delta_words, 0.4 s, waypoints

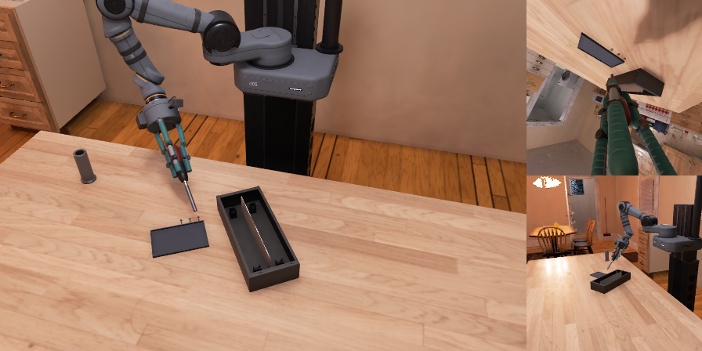R -234 758 935, 35 54 -76, 9 79 61, 32. Base. Camera 886, 0 64 77, 100 1 0

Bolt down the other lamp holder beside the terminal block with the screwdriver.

R left 32 down 57 away 62 tipnear 9 cw 14 tipright 13 close 32 B500500500
